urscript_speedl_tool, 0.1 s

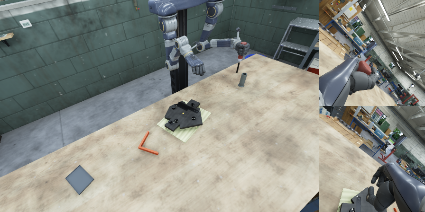R 186 553 832, 13 96 -23, 47 -26 -84, 1, tips 18 35 107, 18 59 108, 6 44 74, -10 40 66, -21 39 59. L 463 481 984, -71 -9 -70, -71 14 70, 0, tips 36 -65 102, 20 -35 72, 5 -34 71, -9 -29 67, -20 -28 66. Base. Camera 829, -8 68 73, 99 12 0

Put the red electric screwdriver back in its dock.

speedl(in_tool([0.000, 0.000, 0.000, 0.00, 0.00, 0.00]), a=5) # right
rq_move(252) # right
set_thumb([0.000, 0.000, 0.000]) # right
set_index([0.000, 0.000, 0.000]) # right
set_middle([0.000, 0.000, 0.000]) # right
set_ring([0.000, 0.000, 0.000]) # right
set_little([0.000, 0.000, 0.000]) # right
speedl(in_tool([0.000, 0.000, 0.000, 0.00, 0.00, 0.00]), a=5) # left
rq_move(255) # left
set_thumb([0.000, 0.000, 0.000]) # left
set_index([0.000, 0.000, 0.000]) # left
set_middle([0.000, 0.000, 0.000]) # left
set_ring([0.000, 0.000, 0.000]) # left
set_little([0.000, 0.000, 0.000]) # left
set_base([-0.009, 0.104, 0.00])
